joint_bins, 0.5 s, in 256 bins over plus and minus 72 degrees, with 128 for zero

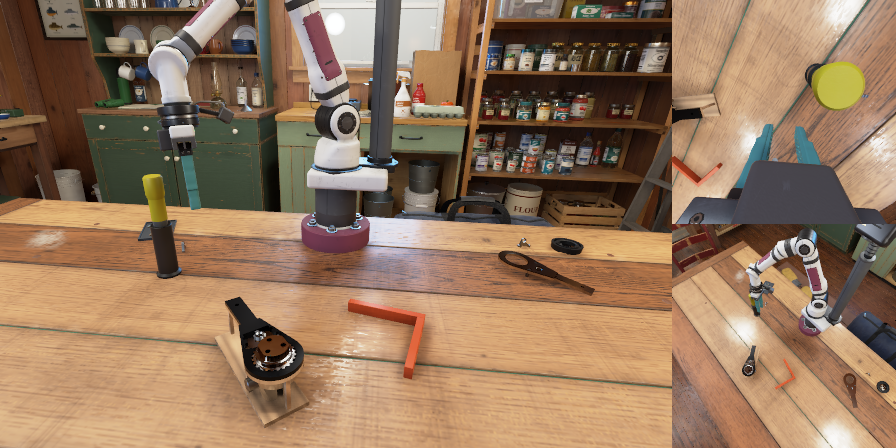R joints 54 15 118 -3 57 -15, 223 -242 162, 12 11 -99, -87 -46 -15, 27. Camera 861 99 395, -92 -10 -38, -12 99 1

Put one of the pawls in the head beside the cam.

157 138 126 135 122 102 87
